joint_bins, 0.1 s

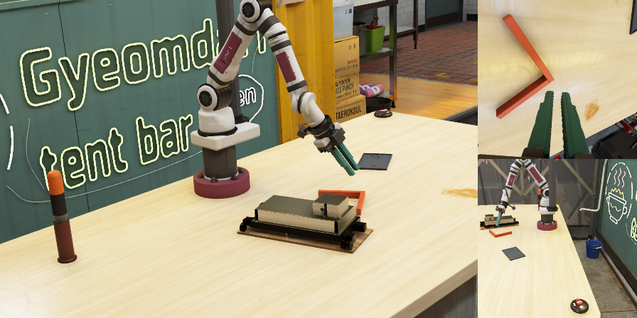R joints -11 28 129 85 28 -80, 366 170 91, 28 46 -84, -2 88 48, 11. Camera 1545 -1274 748, -72 63 -31, 67 74 -7

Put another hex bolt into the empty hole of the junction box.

120 131 135 160 137 122 34
